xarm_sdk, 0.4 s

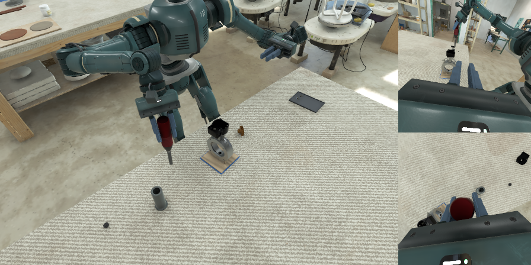R 527 -413 324, 42 -14 -90, -29 -96 1, 35. L 429 129 317, 0 -100 -9, -100 0 0, 16. Base. Camera 973 -618 836, -56 40 -73, 63 78 -5
right.set_servo_cartesian([527.0, -413.1, 324.1, 179.1, -26.3, -16.3])
right.set_gripper_position(270)
left.set_servo_cartesian([429.3, 129.3, 317.0, -179.1, -84.6, -90.8])
left.set_gripper_position(127)
base.move(0.0, 0.0, 0.0)

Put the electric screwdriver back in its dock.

right.set_servo_cartesian([533.4, -486.2, 306.7, 179.8, -29.3, -26.3])
right.set_gripper_position(1)
left.set_servo_cartesian([429.0, 129.9, 317.5, -178.8, -84.7, -91.3])
base.move(0.0, -0.1, 0.0)
